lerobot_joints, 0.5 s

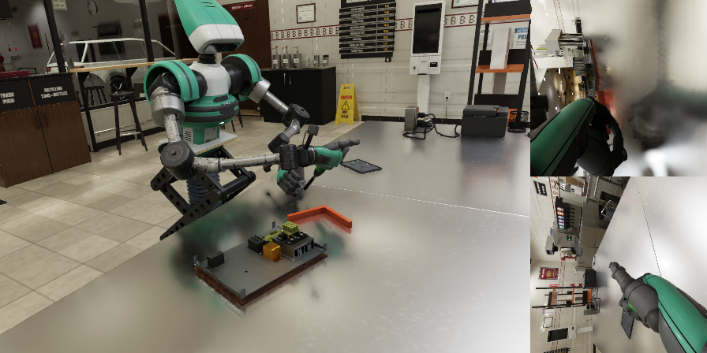R joints 46 34 -36 80 119 -48 49, 601 -51 187, -16 96 22, 81 26 -53, 0, tips 66 95 80, 22 46 77, 5 45 76, -12 43 75, -29 45 75. L joints 57 24 -83 104 7 -43 -10, 493 -105 8, 75 0 -66, 0 100 0, 0, tips 18 -41 106, 19 -51 107, 7 -43 67, -10 -41 60, -22 -41 54. Torso joints 209. Base. Camera 1034 -1159 484, -51 80 -32, 85 52 -6
{"right_j1.pos": 46.1, "right_j2.pos": 33.8, "right_j3.pos": -35.7, "right_j4.pos": 79.6, "right_j5.pos": 119.5, "right_j6.pos": -48.3, "right_j7.pos": 48.9, "right_grip.pos": 0, "right_thumb_x.pos": 66.3, "right_thumb_y.pos": 94.7, "right_thumb_z.pos": 80.0, "right_index_x.pos": 22.1, "right_index_y.pos": 46.5, "right_index_z.pos": 77.3, "right_middle_x.pos": 4.7, "right_middle_y.pos": 44.7, "right_middle_z.pos": 76.5, "right_ring_x.pos": -11.6, "right_ring_y.pos": 42.8, "right_ring_z.pos": 75.3, "right_little_x.pos": -28.7, "right_little_y.pos": 45.0, "right_little_z.pos": 75.2, "left_j1.pos": 56.8, "left_j2.pos": 24.2, "left_j3.pos": -82.9, "left_j4.pos": 103.9, "left_j5.pos": 7.3, "left_j6.pos": -43.1, "left_j7.pos": -9.9, "left_grip.pos": 0, "left_thumb_x.pos": 17.6, "left_thumb_y.pos": -40.8, "left_thumb_z.pos": 105.7, "left_index_x.pos": 19.3, "left_index_y.pos": -51.3, "left_index_z.pos": 106.8, "left_middle_x.pos": 6.6, "left_middle_y.pos": -43.5, "left_middle_z.pos": 67.0, "left_ring_x.pos": -10.3, "left_ring_y.pos": -41.3, "left_ring_z.pos": 59.5, "left_little_x.pos": -21.7, "left_little_y.pos": -41.1, "left_little_z.pos": 54.0, "t1.pos": 209.3, "forward.pos": 0.0, "left.pos": 0.0, "turn_left.pos": 0.0}

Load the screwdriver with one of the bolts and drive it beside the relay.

{"right_j1.pos": 41.4, "right_j2.pos": 44.7, "right_j3.pos": -30.2, "right_j4.pos": 90.5, "right_j5.pos": 118.7, "right_j6.pos": -41.5, "right_j7.pos": 50.3, "right_grip.pos": 0, "right_thumb_x.pos": 64.5, "right_thumb_y.pos": 95.2, "right_thumb_z.pos": 80.4, "right_index_x.pos": 22.2, "right_index_y.pos": 46.5, "right_index_z.pos": 74.3, "right_middle_x.pos": 4.7, "right_middle_y.pos": 44.8, "right_middle_z.pos": 73.0, "right_ring_x.pos": -11.7, "right_ring_y.pos": 43.2, "right_ring_z.pos": 72.5, "right_little_x.pos": -28.8, "right_little_y.pos": 44.8, "right_little_z.pos": 74.0, "left_j1.pos": 62.6, "left_j2.pos": 34.1, "left_j3.pos": -77.2, "left_j4.pos": 115.1, "left_j5.pos": 25.1, "left_j6.pos": -47.9, "left_j7.pos": -10.1, "left_grip.pos": 2, "left_thumb_x.pos": 17.6, "left_thumb_y.pos": -34.3, "left_thumb_z.pos": 106.1, "left_index_x.pos": 18.1, "left_index_y.pos": -59.5, "left_index_z.pos": 107.5, "left_middle_x.pos": 6.6, "left_middle_y.pos": -43.8, "left_middle_z.pos": 71.7, "left_ring_x.pos": -10.0, "left_ring_y.pos": -40.3, "left_ring_z.pos": 65.7, "left_little_x.pos": -21.4, "left_little_y.pos": -40.2, "left_little_z.pos": 57.9, "t1.pos": 209.6, "forward.pos": 0.0, "left.pos": -0.2, "turn_left.pos": 0.0}
